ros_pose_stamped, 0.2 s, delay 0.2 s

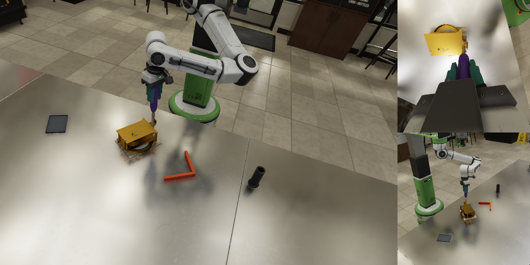R 661 -34 236, 0 0 -100, -92 38 1, 30. Base. Camera 1430 281 846, -73 -10 -68, -29 94 17
pose: {position: {x: 0.6611, y: -0.0340, z: 0.2363}, orientation: {x: 0.556, y: -0.831, z: -0.003, w: 0.001}}
gripper: {position: 0.0296}
base: {forward: 0.0000, left: 0.0000, turn_left: 0.000}

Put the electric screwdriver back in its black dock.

pose: {position: {x: 0.6606, y: -0.0298, z: 0.2643}, orientation: {x: 0.557, y: -0.831, z: -0.003, w: -0.003}}
gripper: {position: 0.0004}
base: {forward: -0.0001, left: 0.0000, turn_left: 0.000}
